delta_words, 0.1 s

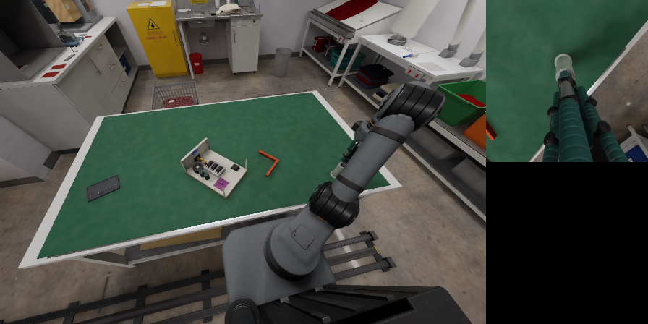R 515 625 485, -1 100 0, 100 1 -5, 30. Base. Camera 771, 0 80 60, 100 0 0

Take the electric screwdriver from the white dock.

R up 29 close 30 B500500500
